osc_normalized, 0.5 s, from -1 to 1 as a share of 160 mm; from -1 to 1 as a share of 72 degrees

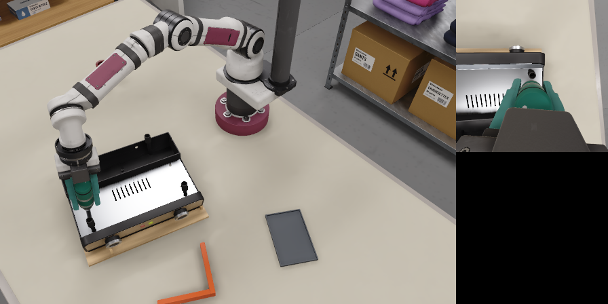R 565 94 173, 14 7 -99, 93 -35 11, 34. Camera 691 695 970, -44 -48 -76, -75 66 1

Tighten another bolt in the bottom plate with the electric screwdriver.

[0.019, -0.131, 0.019, 0.153, 0.026, 0.000, 1.00]
